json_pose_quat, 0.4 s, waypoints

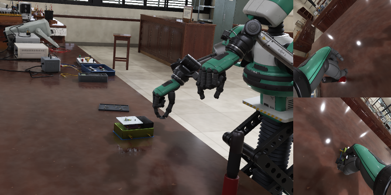R 524 -17 113, -1 0 -100, 100 -6 -1, 6, tips 15 32 124, 15 63 125, 7 44 69, -10 41 62, -21 40 56. L 519 296 276, -1 0 -100, -100 0 1, 19, tips 15 -23 124, 15 -71 126, 6 -44 74, -9 -40 66, -21 -39 59. Base. Camera 1098 1225 540, -36 -89 -26, -93 36 8
{"right": {"position": [0.524, -0.017, 0.113], "rotation": [0.002, -0.727, -0.687, 0.002], "gripper": 0.006, "thumb": [0.015, 0.032, 0.124], "index": [0.015, 0.063, 0.125], "middle": [0.007, 0.044, 0.069], "ring": [-0.010, 0.041, 0.062], "little": [-0.021, 0.040, 0.056]}, "left": {"position": [0.519, 0.296, 0.276], "rotation": [0.001, 0.708, -0.706, -0.003], "gripper": 0.019, "thumb": [0.015, -0.023, 0.124], "index": [0.015, -0.071, 0.126], "middle": [0.006, -0.044, 0.074], "ring": [-0.009, -0.040, 0.066], "little": [-0.021, -0.039, 0.059]}, "base": [0.000, 0.000, 0.000]}

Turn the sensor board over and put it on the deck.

{"right": {"position": [0.591, -0.074, 0.125], "rotation": [0.002, -0.724, -0.689, 0.001], "gripper": 0.004, "thumb": [0.015, 0.035, 0.123], "index": [0.015, 0.061, 0.124]}, "left": {"position": [0.519, 0.295, 0.277], "rotation": [0.001, 0.708, -0.706, -0.001], "gripper": 0.020, "thumb": [0.015, -0.022, 0.125], "middle": [0.006, -0.044, 0.075]}}
